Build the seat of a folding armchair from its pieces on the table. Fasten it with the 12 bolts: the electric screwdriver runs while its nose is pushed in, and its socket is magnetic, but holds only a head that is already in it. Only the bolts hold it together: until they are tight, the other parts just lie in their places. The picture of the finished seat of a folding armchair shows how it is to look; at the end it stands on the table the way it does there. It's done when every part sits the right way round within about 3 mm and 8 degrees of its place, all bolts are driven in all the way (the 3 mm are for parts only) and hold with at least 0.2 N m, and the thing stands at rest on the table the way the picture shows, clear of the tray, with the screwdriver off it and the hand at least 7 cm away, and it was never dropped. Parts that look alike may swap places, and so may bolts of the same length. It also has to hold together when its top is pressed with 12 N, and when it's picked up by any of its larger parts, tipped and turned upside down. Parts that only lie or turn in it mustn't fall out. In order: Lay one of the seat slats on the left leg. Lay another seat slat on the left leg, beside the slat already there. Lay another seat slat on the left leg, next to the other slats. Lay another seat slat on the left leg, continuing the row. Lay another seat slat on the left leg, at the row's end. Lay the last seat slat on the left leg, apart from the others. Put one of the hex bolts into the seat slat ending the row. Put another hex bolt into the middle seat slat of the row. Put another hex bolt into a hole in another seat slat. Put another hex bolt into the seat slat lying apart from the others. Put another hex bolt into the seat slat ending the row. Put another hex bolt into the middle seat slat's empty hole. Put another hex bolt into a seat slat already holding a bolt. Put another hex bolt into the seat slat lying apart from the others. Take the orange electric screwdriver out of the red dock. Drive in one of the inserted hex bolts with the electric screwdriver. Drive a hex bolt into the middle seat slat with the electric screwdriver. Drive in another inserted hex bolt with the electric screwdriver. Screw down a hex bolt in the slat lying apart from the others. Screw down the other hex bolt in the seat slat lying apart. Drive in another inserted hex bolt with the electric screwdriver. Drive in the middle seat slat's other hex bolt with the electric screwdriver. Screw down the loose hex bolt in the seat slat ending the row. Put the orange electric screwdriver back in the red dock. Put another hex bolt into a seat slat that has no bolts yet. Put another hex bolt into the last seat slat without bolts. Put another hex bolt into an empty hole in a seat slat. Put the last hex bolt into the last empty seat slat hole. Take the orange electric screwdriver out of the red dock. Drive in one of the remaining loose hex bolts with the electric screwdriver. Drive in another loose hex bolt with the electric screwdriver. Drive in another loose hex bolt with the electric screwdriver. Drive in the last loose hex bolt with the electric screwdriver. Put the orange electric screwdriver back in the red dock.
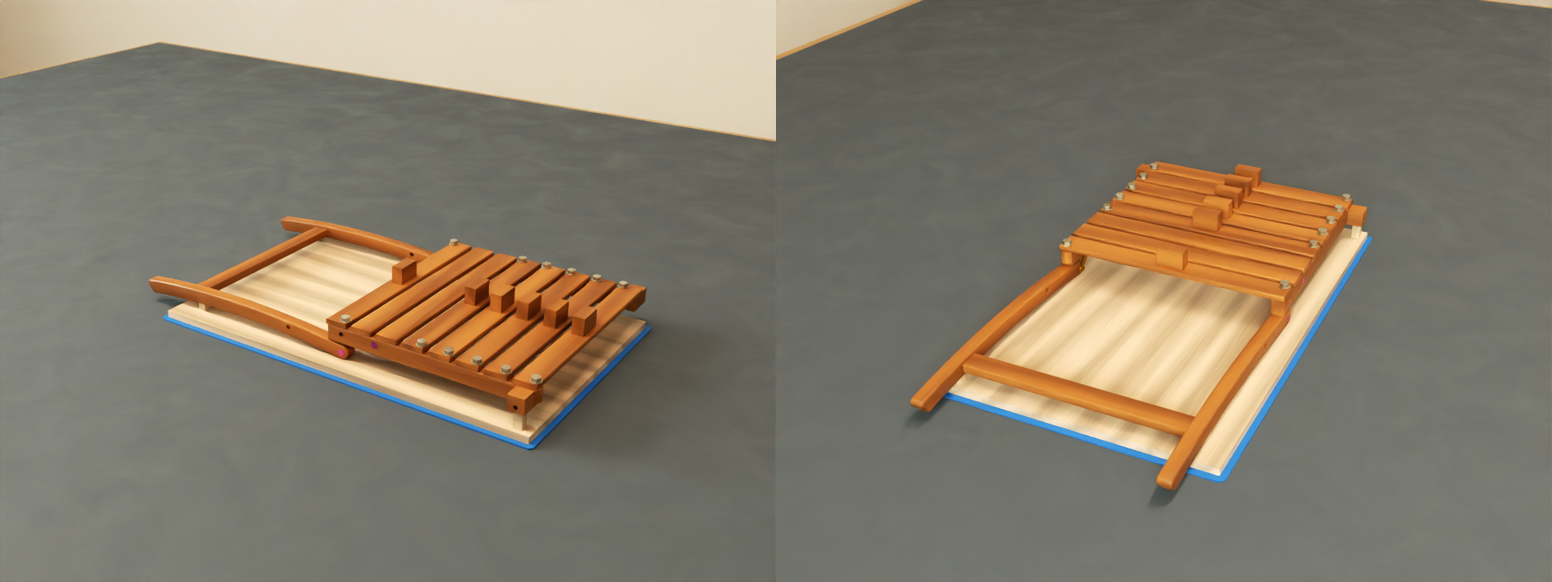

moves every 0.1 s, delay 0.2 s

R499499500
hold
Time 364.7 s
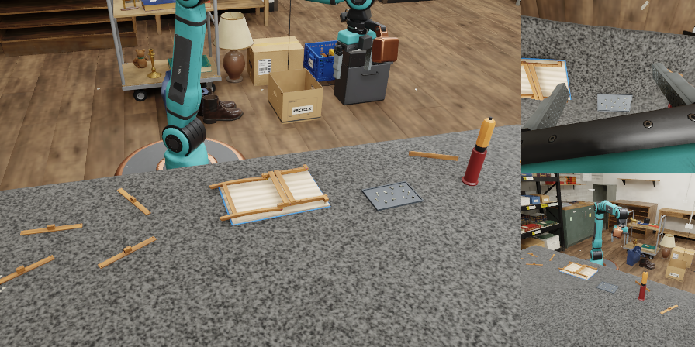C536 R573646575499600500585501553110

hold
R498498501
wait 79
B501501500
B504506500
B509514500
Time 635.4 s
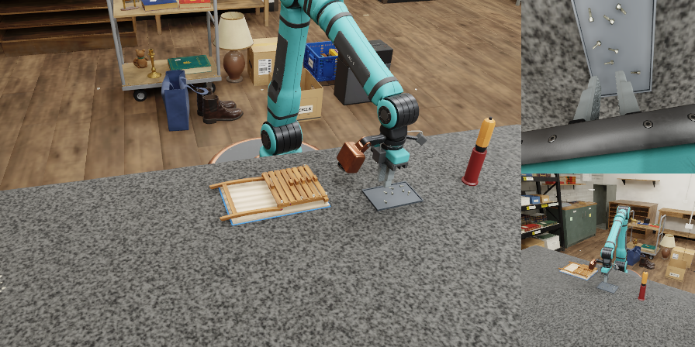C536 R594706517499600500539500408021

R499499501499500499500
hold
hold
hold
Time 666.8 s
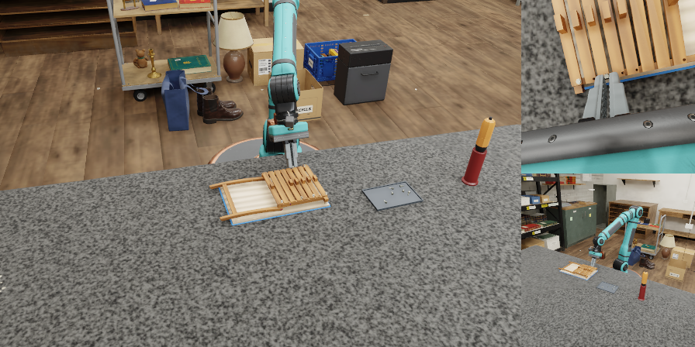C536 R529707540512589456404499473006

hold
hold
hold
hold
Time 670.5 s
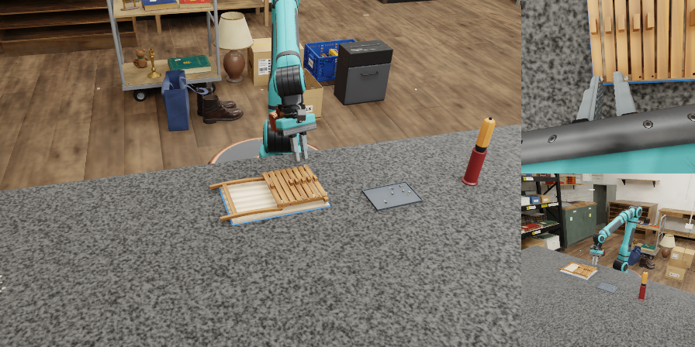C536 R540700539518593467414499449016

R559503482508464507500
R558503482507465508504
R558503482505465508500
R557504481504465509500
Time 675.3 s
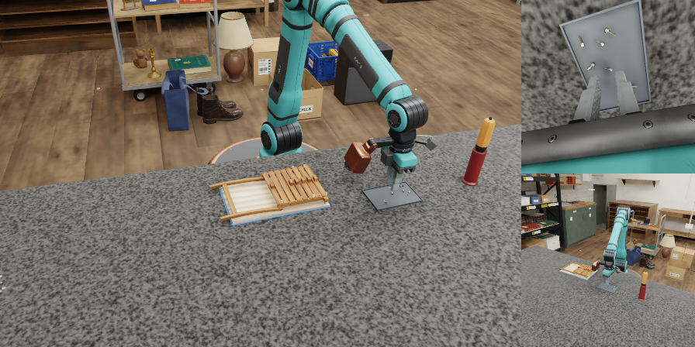C536 R599709516500600500525500403021

R499507500
hold
hold
R500499501500500500479
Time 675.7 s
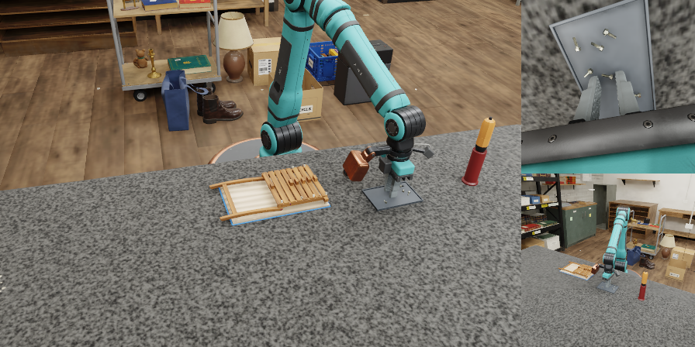C536 R599714516500600500525500403021

hold
R500500500
hold
hold
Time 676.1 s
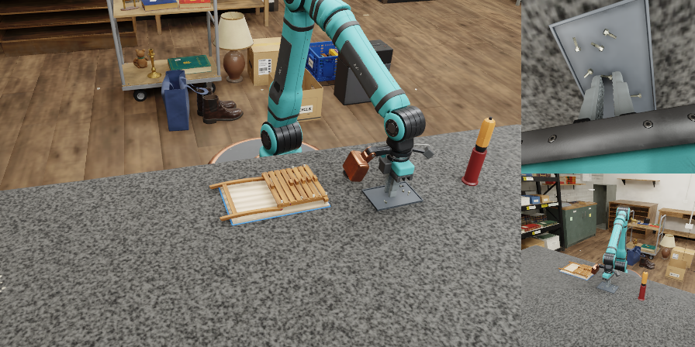C536 R599714516500600500525500403013

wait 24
R500497501500497500500
R500491501500491500500
R500487500500483500500
R499489499499475500500
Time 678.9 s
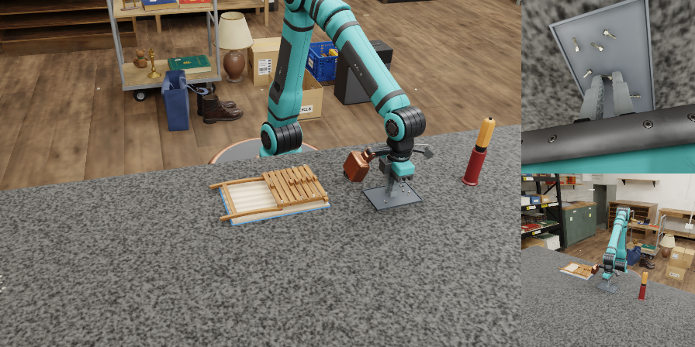C536 R599714516500600500527500404013

R500494499499470500500
R500497499499468500500
R500498499500467500500
R500499499500467500500
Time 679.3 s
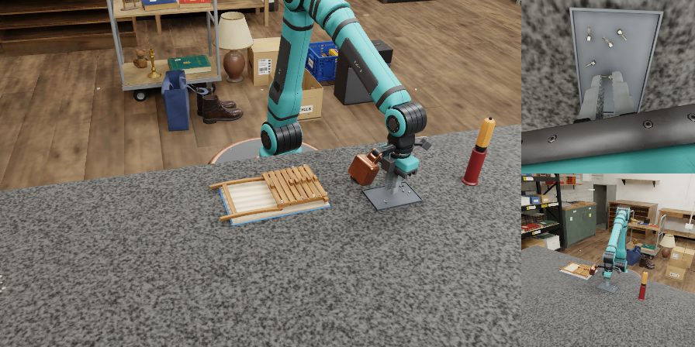C536 R599711515500600500557500418013

R500499499499467500500
R500498500499467500500
R500498500499467500500
R500498499500467500500
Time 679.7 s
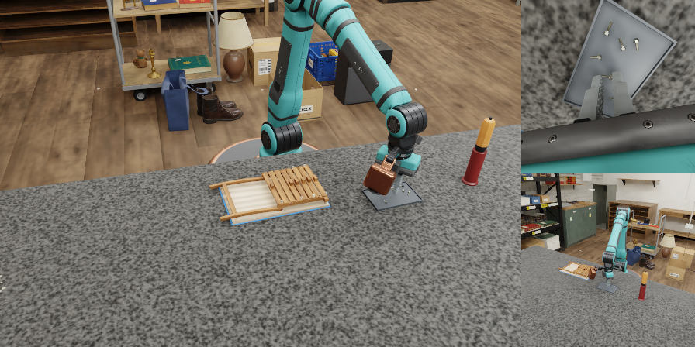C536 R599711515500600500587500450013

R500499499500468500500
R500499499499468500500
R500501499499469500500
R500505500499473500500
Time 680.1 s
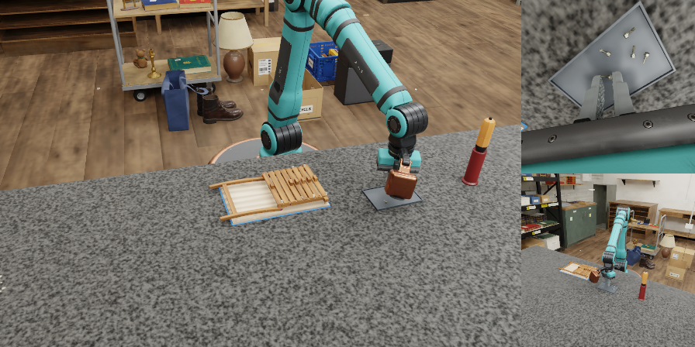C536 R600711514500600500600500491013

R500509500500480500500
R500508501
R500505501
hold
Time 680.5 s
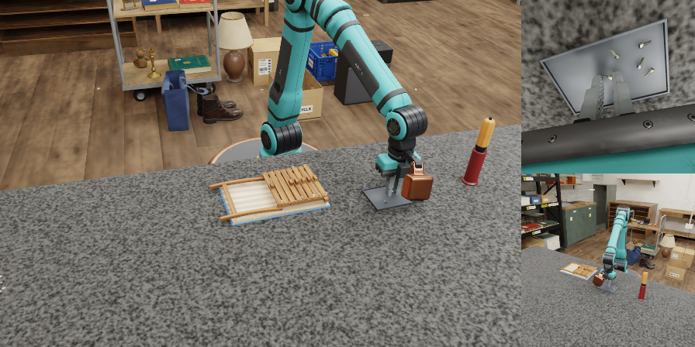C536 R600714514500600500597500524013

R500500500500500500500
hold
R500500500500499500514
R499499501500499500508
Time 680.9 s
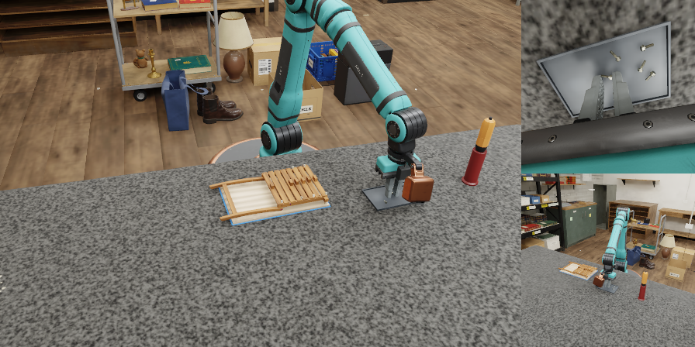C536 R600714514500600500597500525013

R499499501
hold
hold
hold
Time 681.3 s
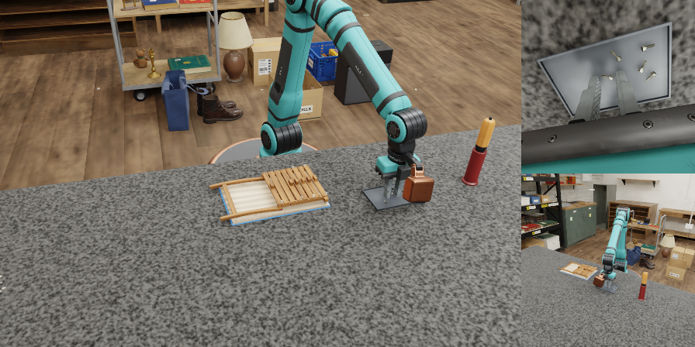C536 R600714514500600500597500525021

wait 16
R500497501
R500493501499502500500
R500486501498507500500
R500483500497515499503
R501485500496524499500
R501491500495530500494
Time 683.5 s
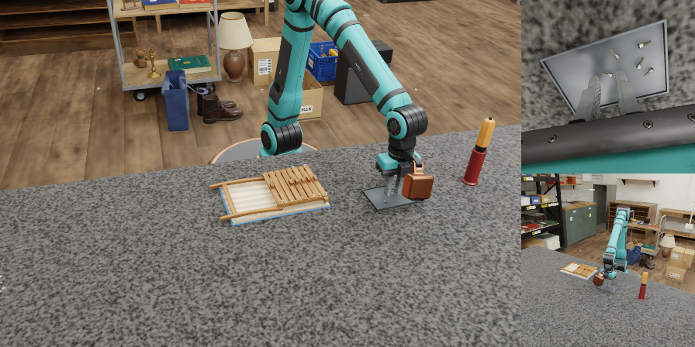C536 R600711514500600498599500517024

R501494500494532501500
R501495500493533501500
R501494501493533501500
R500494502494534502500
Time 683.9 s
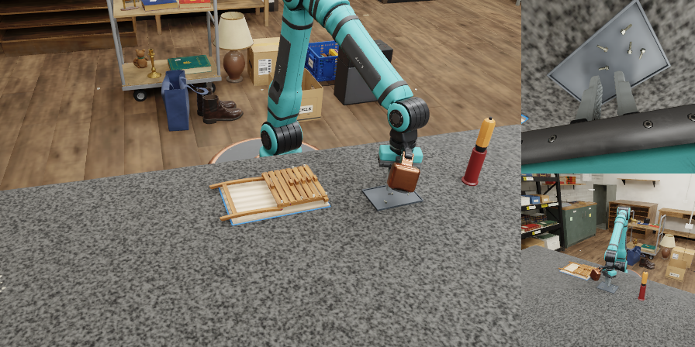C536 R600708513498600491598500482018

R499495501494533503500
R499495501495533504496
R499495501495533505500
R499495501496534505496
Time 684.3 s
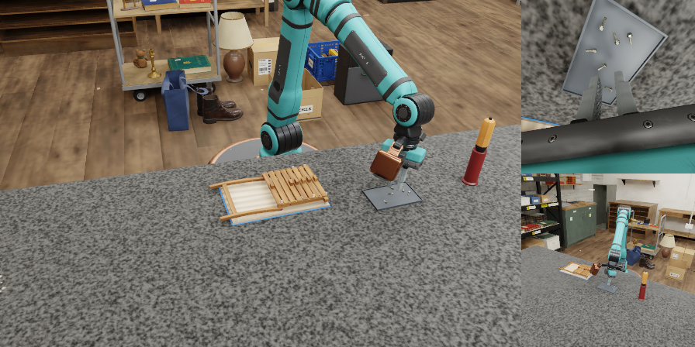C536 R600706514488598485578500437017

R499495502496534505500
R499495503497534506500
R499495504498533506500
R499497504499531506500
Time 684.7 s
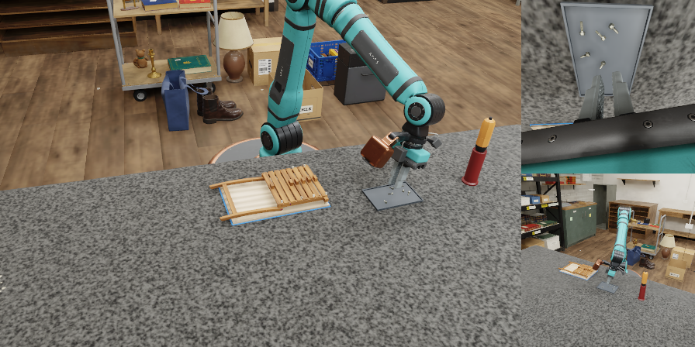C536 R600705514476596487543499410013

R499501503500525505500
R499504502500517504503
hold
R499500501500503500496
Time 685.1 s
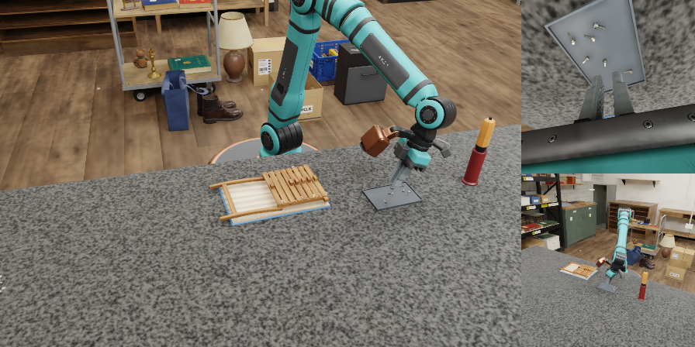C536 R600705515466594496510500401016

hold
R500499501500500500500
hold
hold
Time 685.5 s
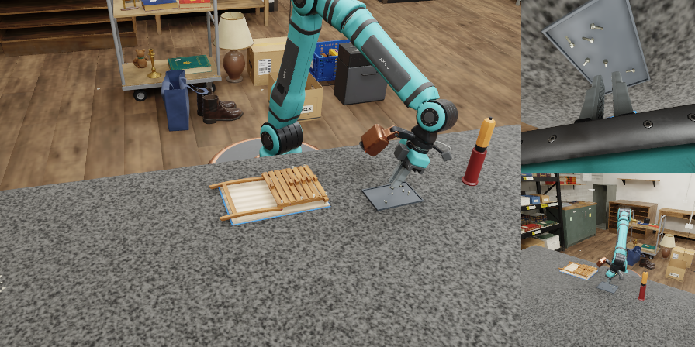C536 R600705515466594497508500400012

hold
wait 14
R499499500500500501500
R499502501500503506500
R498505501499505511500
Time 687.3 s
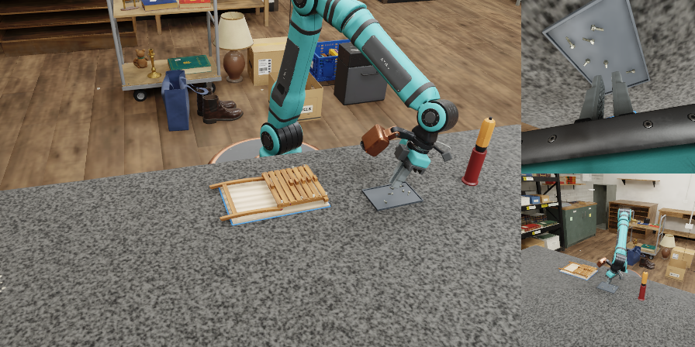C536 R600705515466594497508500400012

R498507501499507514500
R498506501500507515500
R498507501501507516500
R498507501501507516500
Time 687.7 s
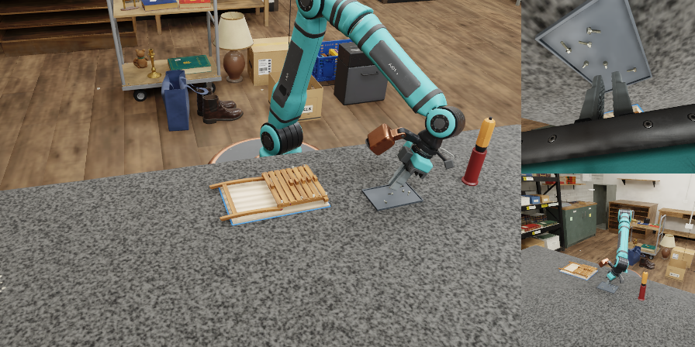C536 R599707515453588499501499400012

R497507501501507515500
R498506501501506514500
R499505501501504509500
R499505501
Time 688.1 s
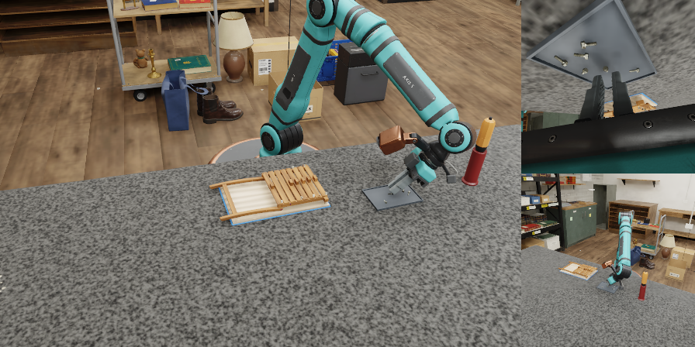C536 R599711516435576506491500400012

R499503501
R499502501
R500501500
R499500500500500500488
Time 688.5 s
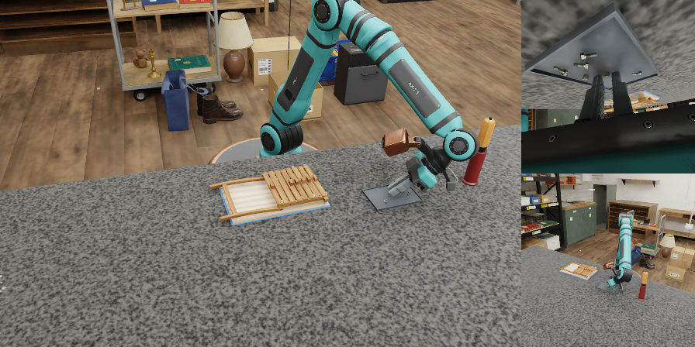C536 R599712516432573507490500401012

R499500500
hold
hold
hold
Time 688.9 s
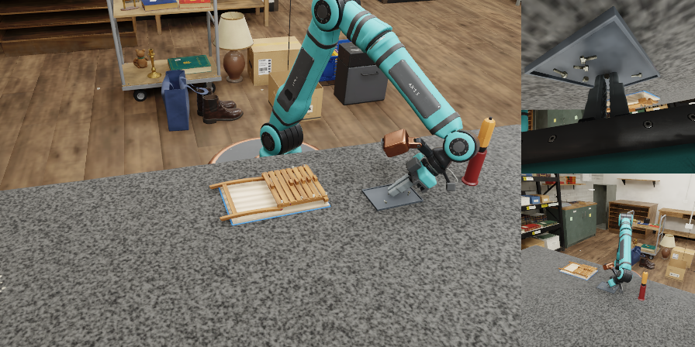C536 R599713515432573507490500401006

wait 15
R499499501
R497489502500501499500
R493477503499502497500
R481472509498508491500
R466476515497514484500
R455485519495519478500
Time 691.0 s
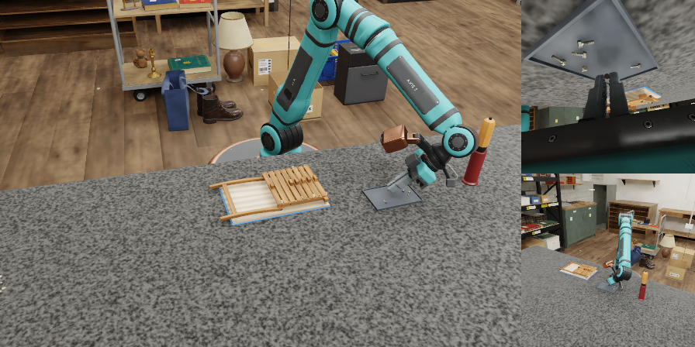C536 R597708516434575508488500401006

R452490519493521476500
R453493518491522476500
R453492517490522477500
R452492517488521478500
